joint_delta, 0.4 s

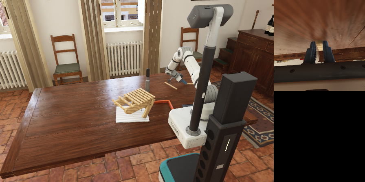R joints 2 62 78 -57 67 -43, 658 -197 17, -17 -77 -62, 98 -21 0, 15. Torso joints 455. Base. Camera -794 689 874, 84 -22 -50, -25 -97 0

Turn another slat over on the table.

R516441528555462442496 B500500500
